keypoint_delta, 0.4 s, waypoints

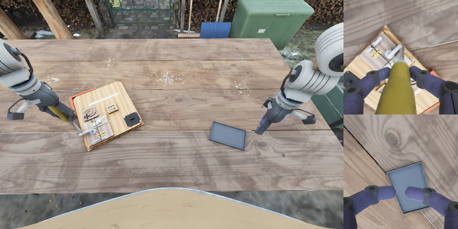R 319 466 247, 0 100 -1, -64 0 -77, 11, tips 0 -14 130, 0 13 131. L -369 426 264, 1 100 0, -98 1 18, 22, tips 0 19 145, 0 -20 146. Base. Head 0 57. Camera 583, 0 84 54, 100 0 0

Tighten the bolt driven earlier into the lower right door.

R500500500497500496503500503i500500500 L500498500514499498485500503t500470485i500545471
